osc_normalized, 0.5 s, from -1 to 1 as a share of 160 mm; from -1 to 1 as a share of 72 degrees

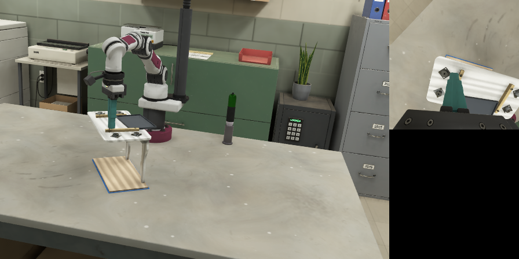R 538 4 222, -1 -1 -100, -69 -72 1, 0. Camera 1778 473 669, -94 -15 -32, -19 98 9

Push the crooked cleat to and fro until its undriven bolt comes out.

[0.001, 0.001, -0.087, 0.000, 0.000, 0.000, 1.00]
